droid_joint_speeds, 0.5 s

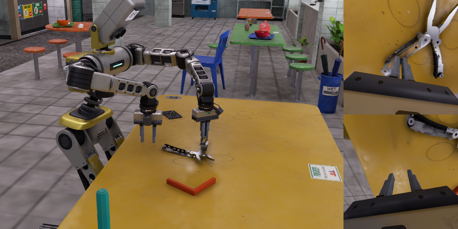R joints 109 50 -119 119 -86 72 -47, 380 -200 102, -1 0 -100, 93 37 -1, 36. L joints 93 8 -110 61 -78 74 12, 537 36 66, 0 -1 -100, -63 -78 0, 7. Torso joints 349. Base. Camera 1097 -1511 747, -40 85 -34, 90 43 1

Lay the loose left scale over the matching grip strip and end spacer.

[0.00, 0.00, 0.00, 0.00, 0.00, 0.00, 0.00, 0.67, -0.05, -0.03, -0.02, -0.06, -0.02, -0.02, -0.03, 1.00, 0.000, 0.000, 0.000, 0.000]
